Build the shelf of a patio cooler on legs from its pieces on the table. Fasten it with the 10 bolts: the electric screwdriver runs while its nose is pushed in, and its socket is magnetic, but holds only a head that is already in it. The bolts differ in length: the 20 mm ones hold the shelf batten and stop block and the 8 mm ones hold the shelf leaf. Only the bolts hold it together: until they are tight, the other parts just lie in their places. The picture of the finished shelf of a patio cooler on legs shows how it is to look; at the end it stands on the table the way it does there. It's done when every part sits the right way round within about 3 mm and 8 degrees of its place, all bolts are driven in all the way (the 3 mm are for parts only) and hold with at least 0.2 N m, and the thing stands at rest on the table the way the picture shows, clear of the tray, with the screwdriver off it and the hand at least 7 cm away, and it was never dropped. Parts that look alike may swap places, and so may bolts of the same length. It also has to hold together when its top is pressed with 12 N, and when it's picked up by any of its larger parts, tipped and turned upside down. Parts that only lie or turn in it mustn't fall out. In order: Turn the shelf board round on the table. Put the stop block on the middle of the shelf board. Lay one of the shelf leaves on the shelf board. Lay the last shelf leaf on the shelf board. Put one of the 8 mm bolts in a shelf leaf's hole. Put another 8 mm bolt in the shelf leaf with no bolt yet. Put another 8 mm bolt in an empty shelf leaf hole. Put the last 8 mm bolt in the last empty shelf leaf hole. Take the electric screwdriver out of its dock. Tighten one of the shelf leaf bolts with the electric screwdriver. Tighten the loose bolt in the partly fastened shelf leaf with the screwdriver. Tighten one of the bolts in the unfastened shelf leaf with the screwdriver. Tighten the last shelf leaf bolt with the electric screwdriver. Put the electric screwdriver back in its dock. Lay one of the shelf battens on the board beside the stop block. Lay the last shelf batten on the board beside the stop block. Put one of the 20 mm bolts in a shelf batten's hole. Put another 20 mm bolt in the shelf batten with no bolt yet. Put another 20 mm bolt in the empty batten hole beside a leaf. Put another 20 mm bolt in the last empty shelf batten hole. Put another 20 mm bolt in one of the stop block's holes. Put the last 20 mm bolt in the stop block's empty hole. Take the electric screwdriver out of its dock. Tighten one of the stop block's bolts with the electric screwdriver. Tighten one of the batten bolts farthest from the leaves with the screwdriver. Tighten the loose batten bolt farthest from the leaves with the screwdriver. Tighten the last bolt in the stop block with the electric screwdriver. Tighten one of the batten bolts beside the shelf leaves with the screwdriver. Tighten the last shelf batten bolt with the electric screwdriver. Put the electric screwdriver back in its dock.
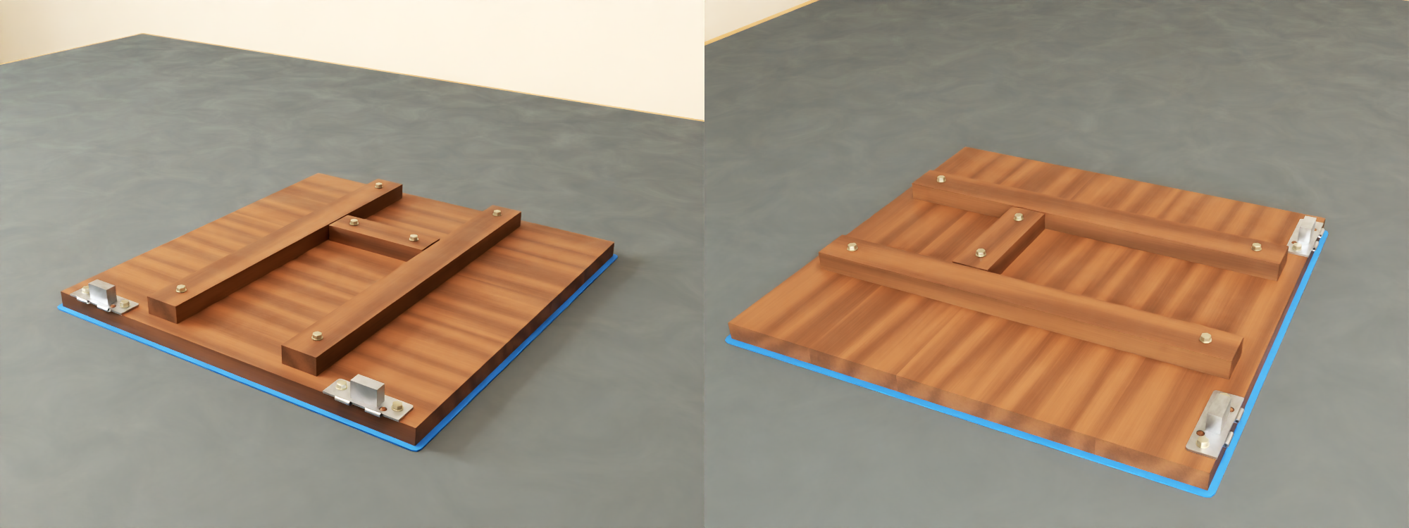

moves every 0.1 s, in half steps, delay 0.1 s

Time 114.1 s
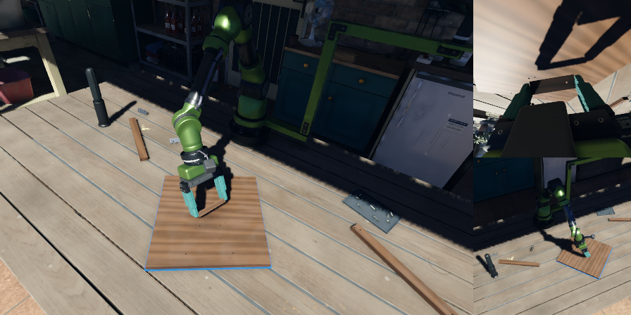C539 R492635366526592471576500566084e501530435

R502498489524520518500
R500500490524520518500
R500500488526520517500
R500500488525520515500
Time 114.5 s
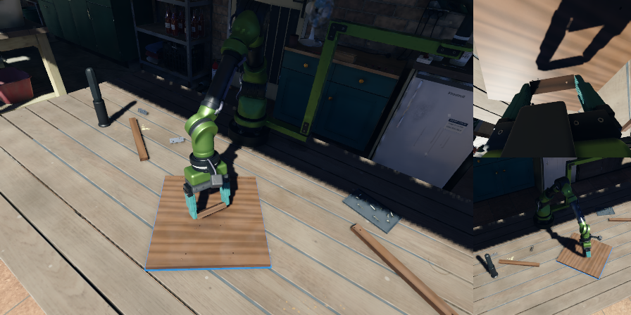C539 R493635364509599486585500553084e512531430

R500500490525520513500
R502500489525520513500
R502500489527520513500
R502500491527520513500
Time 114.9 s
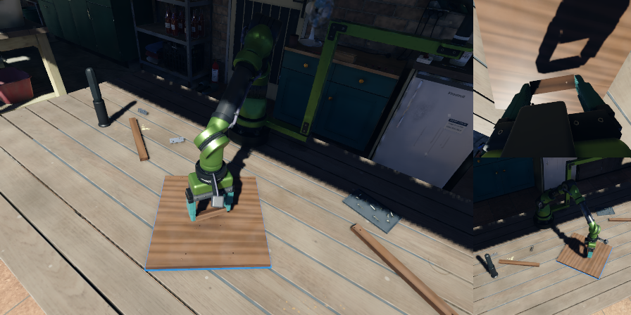C539 R493635361499600505592499540084e519538421

R502500491527520511500
R500502492528518509500
R500502492528518507500
R501502494528518507500
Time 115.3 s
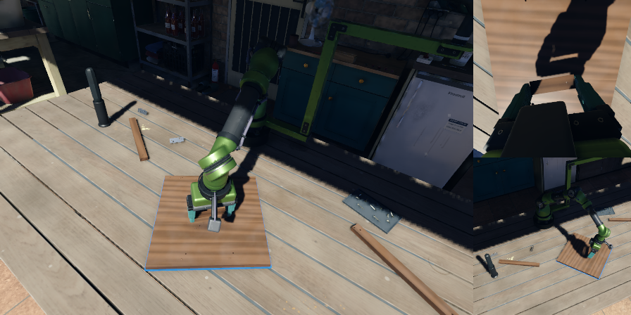C539 R493635359493596527597499526084e523548412

R501502496527518505500
R501504496525518505500
R504506497521516504500
R502508498516512501500
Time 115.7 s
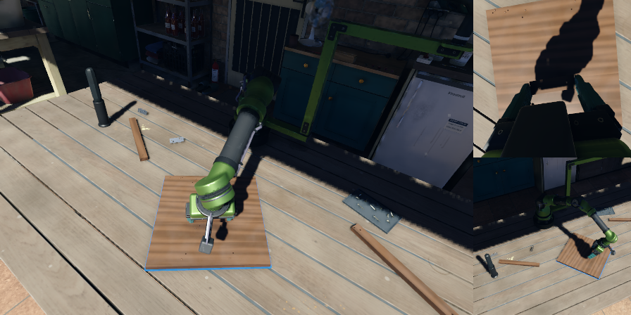C539 R494636358494589546599500513084e521563404

R500508498510508500500
R500508500506504501500
hold
hold
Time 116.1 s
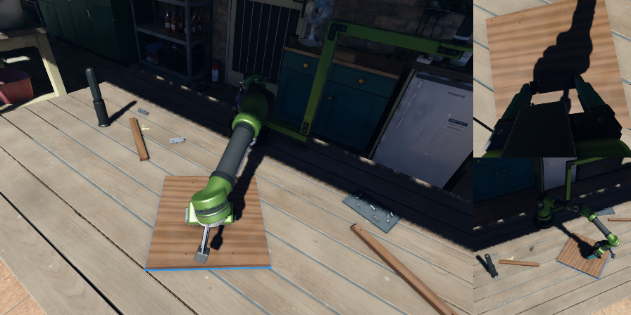C539 R494637358496585553600500508084e518572400

hold
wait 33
R500504500
R500508500
R500514500
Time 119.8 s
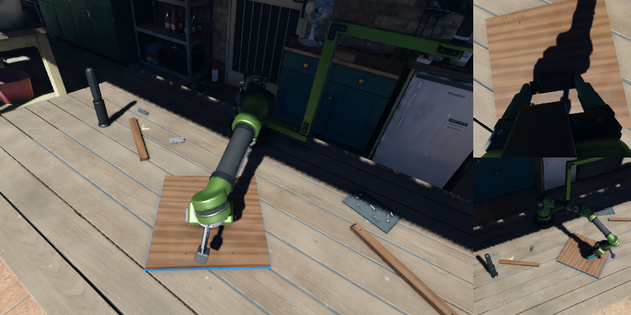C539 R494637358496585553600500508084e518573400

R498520500
R498518500
R500512500
R500508500
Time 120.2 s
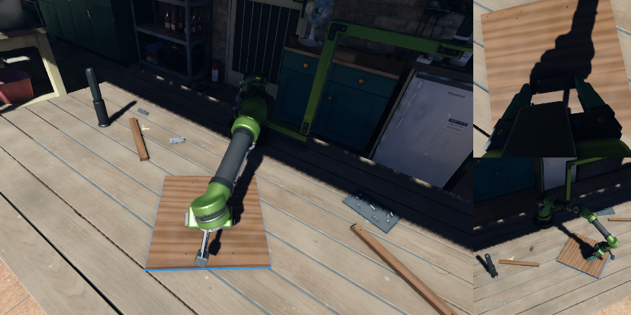C539 R494641358496585553600500508084e518574400

R500506500
hold
hold
hold
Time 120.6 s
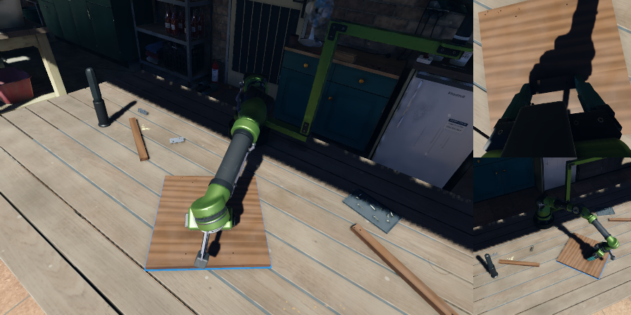C539 R494642358497585553600499508084e518575400

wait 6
R498500500500500500514
hold
hold
hold
hold
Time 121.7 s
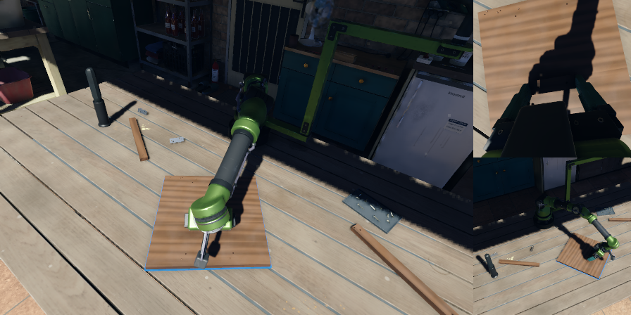C539 R494642358496585552600500507094e518575400

R500498500
R502492500
R502482500
R502474500
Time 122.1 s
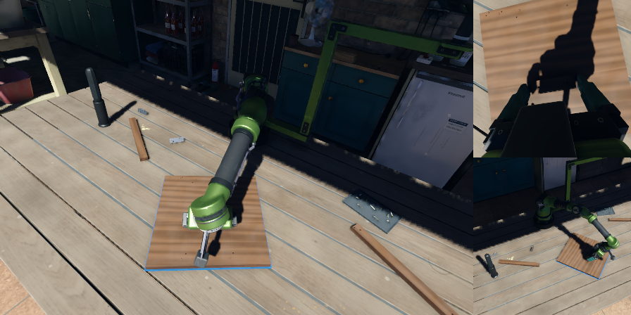C539 R494641358496585552600500507094e518574400

R502472500
R500476500
R500486500
hold
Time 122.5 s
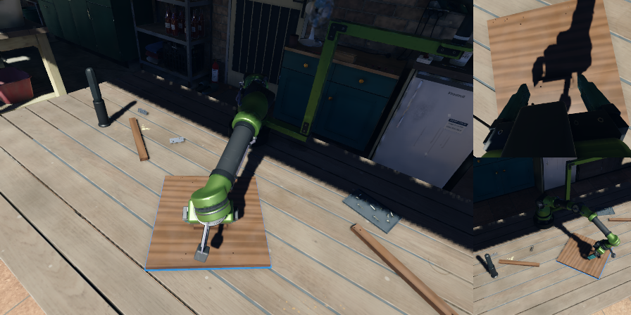C539 R494636358496585552600500507094e518572401

hold
hold
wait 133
R500496500
R498488502498500500500
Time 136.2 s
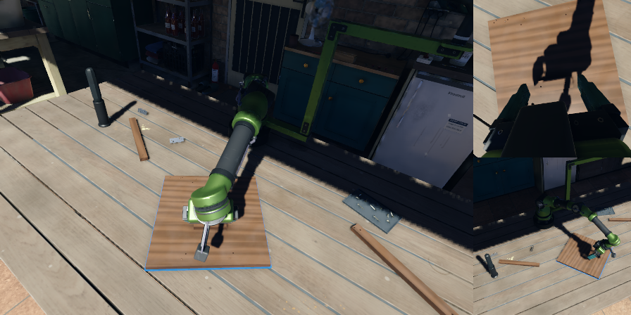C539 R494635358496585552600500508094e518572401

R496482509494498499493
R490476520487498498500
R482474534481496498500
R479474547473496497504
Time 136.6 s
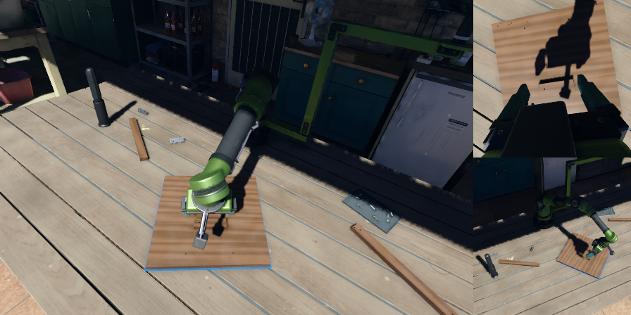C539 R492631361496588546600500509094e520563404

R475478558469494496504
R470484567469494496493
R469490571469494496500
R468492574466494494500
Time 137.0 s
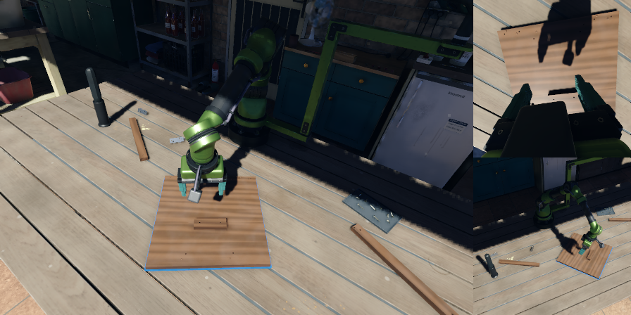C539 R486627374498597524599499513080e522540419

R468494576466494494493
R468496576466494494500
R468498578466494494495
R469500580468494494500
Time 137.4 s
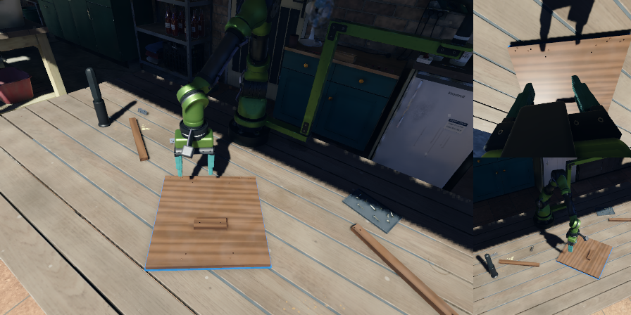C539 R479625391501600497599499517068e518525440

R471502579468494492500
R470504577468494492500
R468504576468494492500
R468504576466492492500
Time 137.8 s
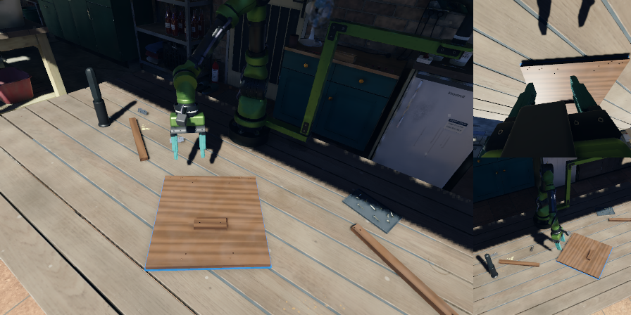C539 R473626408507596473598499521068e514518458

R468504576466492492500
R470506573467492490500
R470506573467494490500
R468506574468494492500
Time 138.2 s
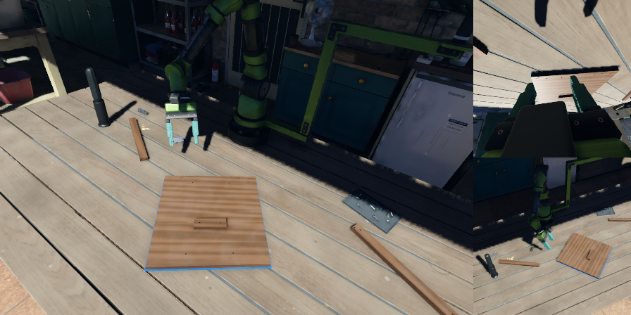C539 R466627423514587452597499526068e509518463

R468508576468492492500
R470512575467492490500
R471516569467494490500
R474522562467494490500
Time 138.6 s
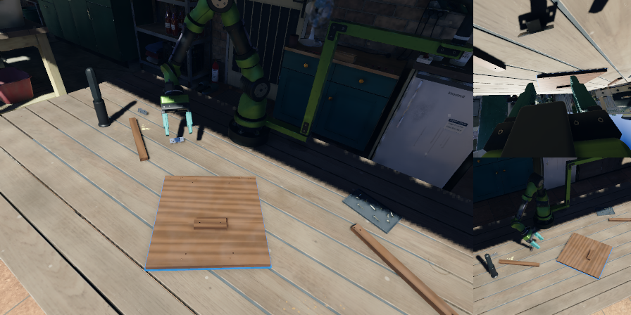C539 R459629439521571433595500530068e490524462

R478528555471494489500
R482528542478496492500
R487526527485496495500
R494520513491498498500
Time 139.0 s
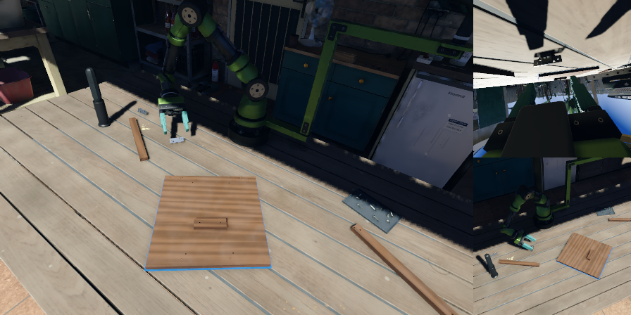C539 R454634451528554421594500534068e470537470

R497512505496500499500
hold
hold
hold
